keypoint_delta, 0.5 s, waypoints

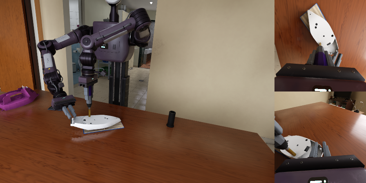R -306 403 712, 66 47 -58, -66 -1 -75, 15. L -241 324 794, 0 100 0, -28 0 -96, 29. Base. Camera 493, 3 32 95, 100 -8 0

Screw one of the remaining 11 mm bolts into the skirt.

R502526500500500500500500500 L500501500507500527491500471 B500500500
